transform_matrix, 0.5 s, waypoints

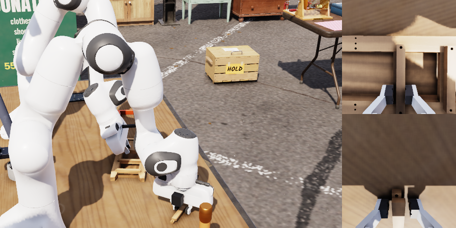R 505 -362 15, 0 0 -100, 75 -66 0, 28. L 398 24 41, 44 -13 -89, -29 -96 -1, 15. Camera 111 -1511 940, 26 86 -43, 96 -28 2
right matrix: 0.661 0.750 0.000 0.505 0.750 -0.661 0.004 -0.362 0.003 -0.003 -1.000 0.015; gripper: 0.028
left matrix: 0.848 -0.291 0.443 0.398 -0.263 -0.957 -0.126 0.024 0.460 -0.009 -0.888 0.041; gripper: 0.015

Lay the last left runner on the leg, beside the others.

right matrix: 0.661 0.750 0.002 0.505 0.750 -0.661 0.004 -0.361 0.004 -0.001 -1.000 0.015
left matrix: 0.827 -0.292 0.480 0.399 -0.258 -0.956 -0.137 0.024 0.499 -0.010 -0.866 0.035; gripper: 0.000
